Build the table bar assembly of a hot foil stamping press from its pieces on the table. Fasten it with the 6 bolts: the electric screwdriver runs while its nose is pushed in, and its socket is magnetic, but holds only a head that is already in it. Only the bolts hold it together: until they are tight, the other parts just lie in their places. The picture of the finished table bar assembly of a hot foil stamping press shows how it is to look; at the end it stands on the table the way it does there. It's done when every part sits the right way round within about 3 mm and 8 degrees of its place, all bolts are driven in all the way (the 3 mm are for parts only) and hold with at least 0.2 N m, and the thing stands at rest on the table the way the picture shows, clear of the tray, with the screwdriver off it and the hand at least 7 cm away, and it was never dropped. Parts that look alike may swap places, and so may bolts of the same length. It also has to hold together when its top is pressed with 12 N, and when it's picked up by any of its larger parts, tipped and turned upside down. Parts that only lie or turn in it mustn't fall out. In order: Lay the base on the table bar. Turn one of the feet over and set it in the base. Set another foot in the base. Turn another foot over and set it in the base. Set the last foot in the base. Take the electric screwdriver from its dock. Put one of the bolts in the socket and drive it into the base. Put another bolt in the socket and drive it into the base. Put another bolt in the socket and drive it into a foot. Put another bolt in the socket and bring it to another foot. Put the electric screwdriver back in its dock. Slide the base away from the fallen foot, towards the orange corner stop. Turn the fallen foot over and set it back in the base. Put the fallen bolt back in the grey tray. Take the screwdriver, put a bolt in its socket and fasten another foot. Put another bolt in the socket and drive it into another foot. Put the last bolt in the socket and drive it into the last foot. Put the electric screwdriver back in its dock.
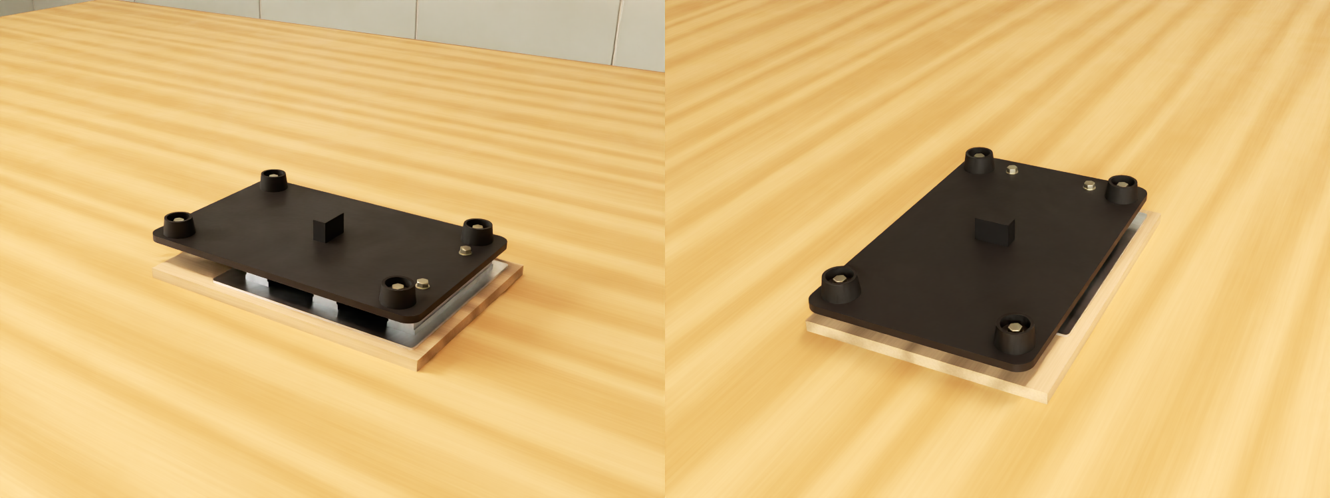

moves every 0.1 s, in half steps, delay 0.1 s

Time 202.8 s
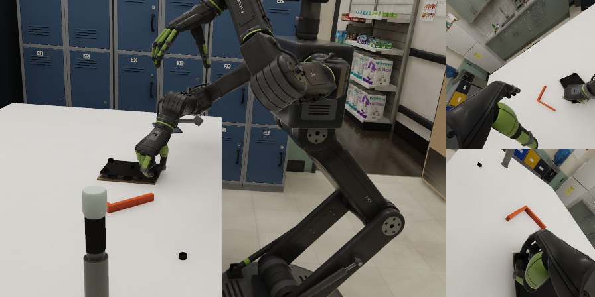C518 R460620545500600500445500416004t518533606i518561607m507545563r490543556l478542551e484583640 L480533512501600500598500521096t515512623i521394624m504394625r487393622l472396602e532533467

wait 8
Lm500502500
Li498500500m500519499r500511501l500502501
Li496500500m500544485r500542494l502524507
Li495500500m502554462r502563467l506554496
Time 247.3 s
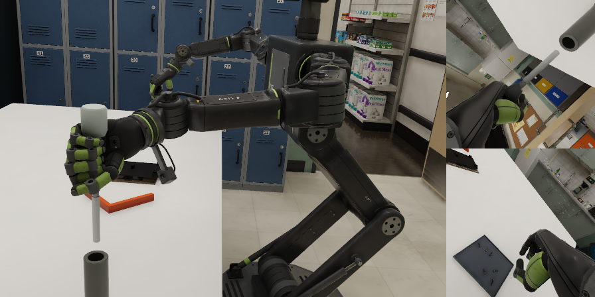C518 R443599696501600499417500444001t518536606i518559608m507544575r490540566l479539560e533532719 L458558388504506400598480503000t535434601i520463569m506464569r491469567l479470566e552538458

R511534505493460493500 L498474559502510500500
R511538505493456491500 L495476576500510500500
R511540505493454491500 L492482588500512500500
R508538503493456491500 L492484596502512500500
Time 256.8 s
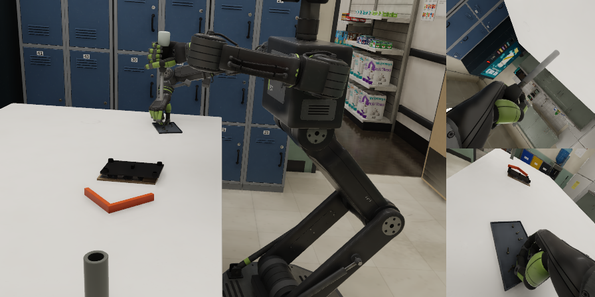C518 R448625696516598493461500408000t518540606i519554607m507544565r490542558l479541553e516556712 L442544598418505443555482418000t535435602i520463569m506464570r491469567l479471565e494528530

R502500500
hold
Lm500493486
hold
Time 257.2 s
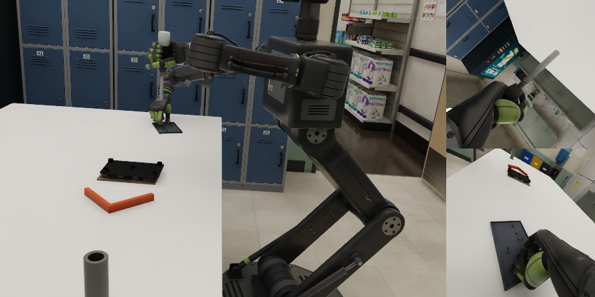C518 R448625696516598493461500408000t518540606i519554607m507544565r490542558l479541553e516557712 L442544597418505443555482418000t535435602i520463569m506464570r491469567l479471565e494528530

hold
Ll499489479
Re503522495
hold
R504496497t500503499i501497498
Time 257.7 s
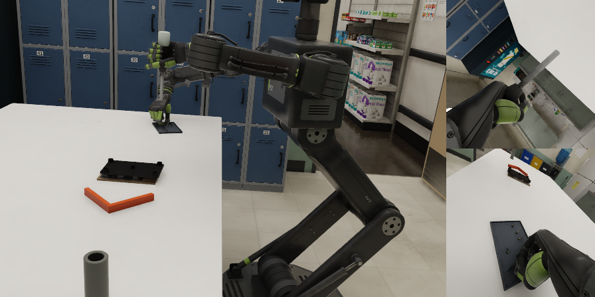C518 R447625696516598493461500408000t518540606i519553607m507544565r490542558l479541553e516558711 L442544598418505443555482418000t535435602i520463569m506465569r491469567l479471565e494528530

R504486497r500501499l500500499 Lr500489482
R502480498
R502478498m500501499
R503472495
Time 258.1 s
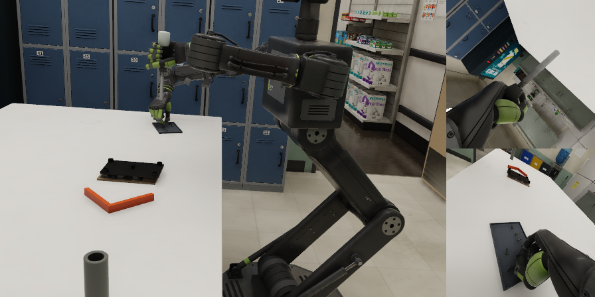C518 R448623696516598493461500408000t518541606i519554607m507544565r490542557l478541552e517558712 L442544598418505443555482418000t535435602i520463569m506465569r491469567l479471565e494528530

R503462495
R502462488 Lr499489482
R503468467
R506478447
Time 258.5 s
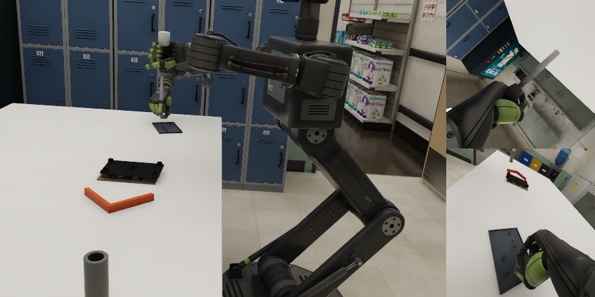C518 R448616693516598493461500408000t518541606i519554607m507545564r490542557l478541552e518555713 L442544598418505443555482418000t535435602i520463569m506465569r491469567l479471565e494528530

R510488432 Li501491486l498489479
R509494422
R506494418
R505496422
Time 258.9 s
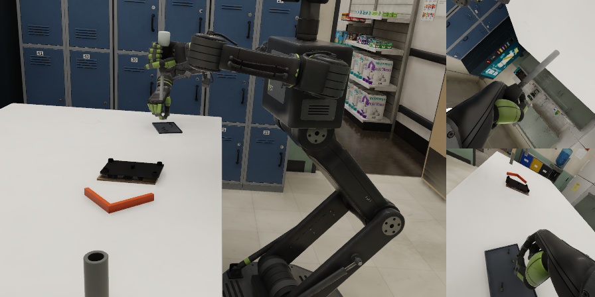C518 R449614678516598494461501408000t518541606i519554607m507545564r490542557l478541552e520553714 L442544597418505443555482418000t535435602i520463569m506465569r491469567l479471565e494528530

R507496434
R507494449
R507494463 Lr498489482
R505496477 Lt499494497
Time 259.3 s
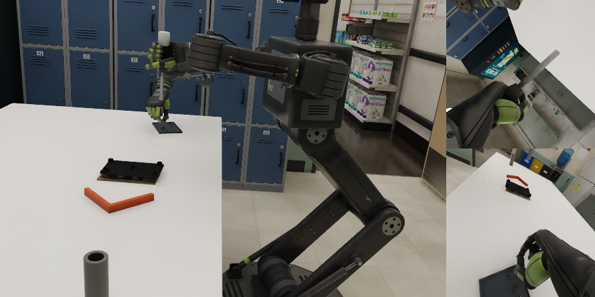C518 R449614665516598493461500408000t518541606i519554607m507545564r490542557l478541552e519555713 L442544597418505443555482418000t535435602i520463569m506465569r491469567l479471565e494528530

R505496489
Lm499493487
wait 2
Lr499489482
hold
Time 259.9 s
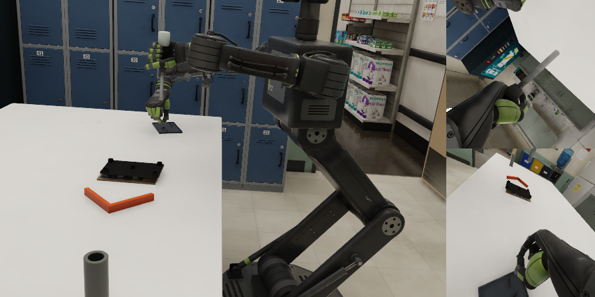C518 R450614663516598493461500408000t518541606i519554607m507545564r490542557l478541552e519555713 L442544598418505443555482418000t536435603i520463569m505465569r491469567l479471565e494528530

hold
Li502491487
Lm500493487
hold
Lt498494495
hold
hold
Lr500489482
hold
hold
Lt498495497m500493486l499489479
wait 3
Lr499489482
hold
Lt498495498
Ll498489479
hold
Lm500493487
Lr498489482
hold
hold
Li501491486
Lt499494496
hold
hold
Rt501502499
Lt498494496r499489482
hold
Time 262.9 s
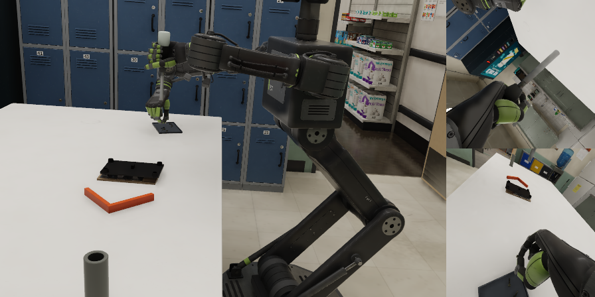C518 R450614663516598493461500408000t518541606i519553607m507545564r490542557l478541552e519555713 L442544598418505443555482418000t536435602i520463569m506465569r491469567l479471565e494528530

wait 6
Ll499489479
hold
Lr500489482
Li501491487
hold
hold
hold
hold
hold
Lr499489482l498489479
hold
Li502491487
hold
hold
hold
hold
R501496496500500498500 Lt498494496r498489481
R503490490497502492500
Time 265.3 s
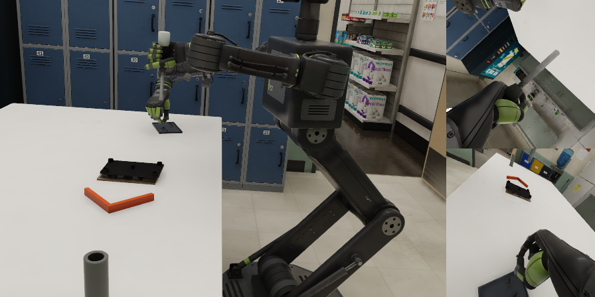C518 R450614663516598493461500408000t518541606i519553607m507545564r490542557l478541552e519555713 L442544598418505443555482418000t536435602i520463569m506465569r491469567l479471565e494528530

R504486483494506487500
R503484475491508481500
R504482471489510477500
R505482467488512475500
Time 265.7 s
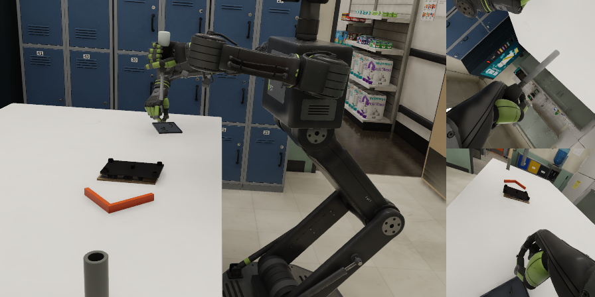C518 R450612660525596488457500409000t518541606i519553607m507545564r490542557l478541552e516558711 L442544598418505443555482418000t536435602i520463569m506465569r491469567l479471565e494528530

R507482467486512474500t500502499
R505480467484512474500 Lr499489482
R506476469484512474500 Ll499489479
R506476469484512474500
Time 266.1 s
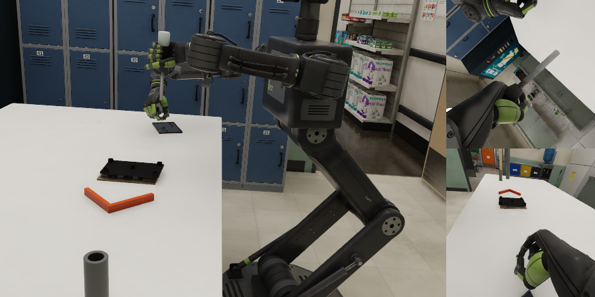C518 R452608652542587475449499414000t518541606i519553607m507545564r490542557l478541552e512561708 L442544597418505443555482418000t536435602i520463569m506465569r491469567l479471565e494528530

R504476469484512474500e486506490 Li501491487
R503478467482512474500
R505480465482512474500
R507482463482512474500
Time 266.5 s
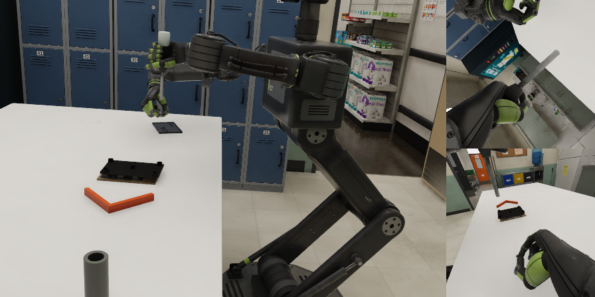C518 R452602645555573460442499419000t518541606i519553607m507545564r490542557l478541552e510563706 L442545598418505443555482418000t535435602i520463569m506465569r491469567l479471565e494528530

R507482463480512477500
R505482465480514477500
R507482465480512477500 Lt498495496l498489479
R507482467481512479500
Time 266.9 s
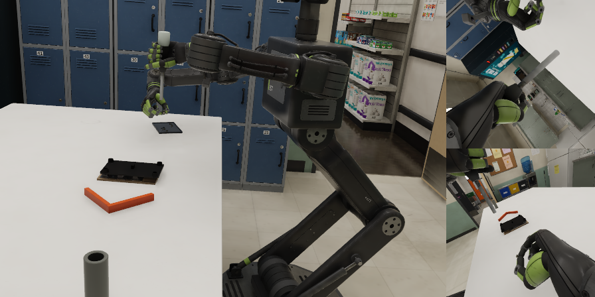C518 R453598637563555445434500425000t518541606i519553607m507545564r490542557l478541552e509566705 L442544598418505443555482418000t535435602i520463569m506465569r491469567l479471565e494528530

R508484469479512479500
R506482469479512481500
R505484467481510480500
R507486467481510480500
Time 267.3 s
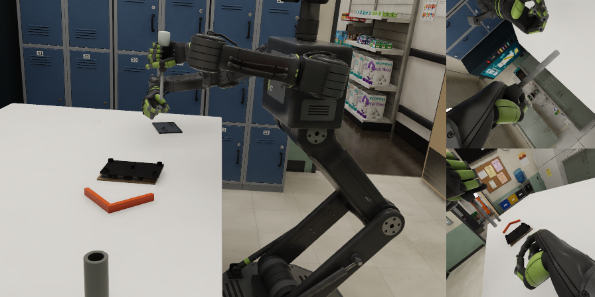C518 R454594628564533431427500432000t518541606i519553607m507545564r490542557l478541552e511571703 L442544598418505443555482418000t535434601i520463569m506465569r491469567l479471565e494528530

R507486467479512483500 Lt499495498r500489482
R507486467480512485500e515534490
R507488467480510485500e518544483
R508490469482510484500i500496497e518544481 Lt498495497
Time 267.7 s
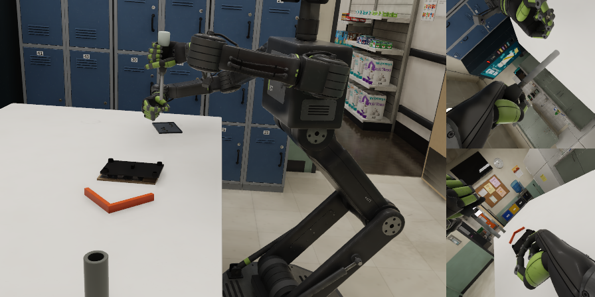C518 R455590621561513422422499438000t518541606i519553607m507545564r490542557l478541552e514577701 L442544598418505443555482418000t536435602i520463569m506465569r491469567l479471565e494528530

R506490469482510484500e520544481 Ll499489479
R505488467480510485500e519546477 Lr499489482
R505488467480510487500e520546473
R505488467482510488500e520546471
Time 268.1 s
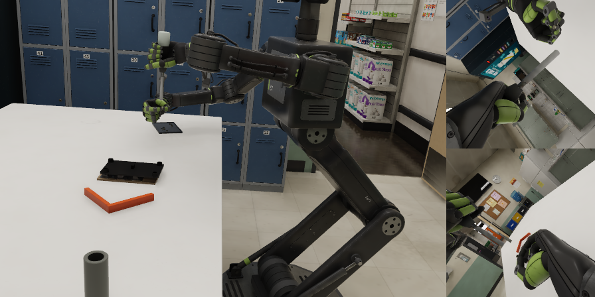C518 R455588615557496418418500443000t518540606i519553607m507545564r490542557l478541552e517585698 L442545598418505443555482418000t535435602i520463569m506465569r491469567l479471565e494528530

R505490467482508488500e520546467
R504490471482508488500e519546465
R503490475484508490500e520540467
R505494481487506492500 Lt498495496l498489479
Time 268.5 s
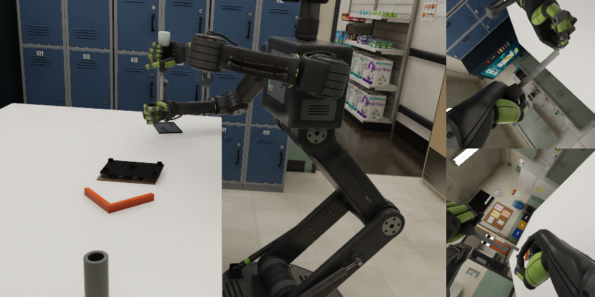C518 R456585608550480416414500449000t518540606i519553607m507545564r490542557l478541552e521595691 L442544597418505443555482418000t535435602i520463569m506465569r491469567l479471565e494528530

R506494487491504495500e513520480
R503496493496502499500
hold
Lr498489482
